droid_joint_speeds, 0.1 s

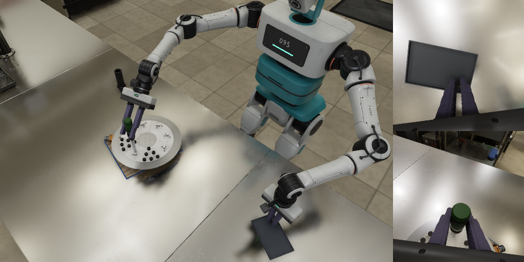R joints 85 30 -91 57 -95 40 5, 771 -191 188, 65 28 -70, 40 -92 0, 30. L joints 57 48 -63 74 -111 86 20, 522 372 15, 0 0 -100, -1 -100 0, 10. Torso joints 354. Base. Camera 1029 515 1025, -43 -49 -76, -77 64 1

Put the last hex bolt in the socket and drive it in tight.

[-0.01, -0.02, 0.00, -0.02, 0.00, -0.01, -0.01, 1.00, 0.00, 0.00, 0.00, 0.00, 0.00, 0.00, 0.00, 1.00, 0.000, 0.000, 0.000, 0.00]
